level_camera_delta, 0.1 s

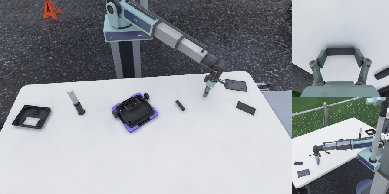R 421 926 761, -4 100 2, -44 0 -90, 79. Base. Camera 949, 0 79 61, 100 0 0

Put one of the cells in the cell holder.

R495474498500500499491
